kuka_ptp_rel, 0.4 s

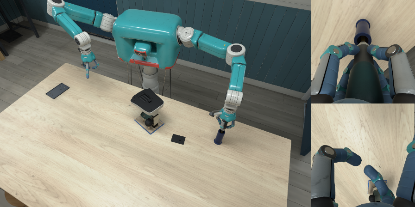R joints 116 83 -111 135 -74 69 139, 325 -281 251, -1 0 -100, -28 96 0, 11, tips 0 -13 109, 94 0 111, 0 11 109, -95 0 110. L joints 59 84 -66 72 -84 80 -108, 462 587 168, -1 2 -100, -34 -94 -1, 23, tips 0 17 123, 17 0 123, 0 -19 123, -19 0 123. Torso joints 446. Base. Camera 1210 449 1079, -64 -22 -74, -31 95 -1

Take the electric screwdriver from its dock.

R: PTP_REL {A1 -7.86, A2 -18.37, A3 -0.44, A4 -0.41, A5 -11.97, A6 -9.52, A7 -4.56}
R: GRIP(10.0)
R: SET_thumb({thumb_x 0.0, thumb_y -4.5, thumb_z 4.7})
R: SET_index({index_x 1.9, index_y 0.0, index_z -1.4})
R: SET_middle({middle_x 0.0, middle_y 7.9, middle_z 7.1})
R: SET_ring({ring_x -3.1, ring_y 0.0, ring_z -3.2})
L: PTP_REL {A1 6.49, A2 3.41, A3 2.60, A4 1.93, A5 0.94, A6 9.24, A7 1.00}
L: GRIP(7.6)
